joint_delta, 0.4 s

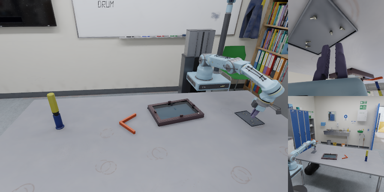R joints 1 74 15 28 -58 105 88, 763 -6 810, -11 -19 -98, 91 -41 -3, 12. Torso joints 430. Base. Camera 1537 -765 1414, -87 11 -48, 12 99 0

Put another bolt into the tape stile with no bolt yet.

R495516501474522502588500 B500500500
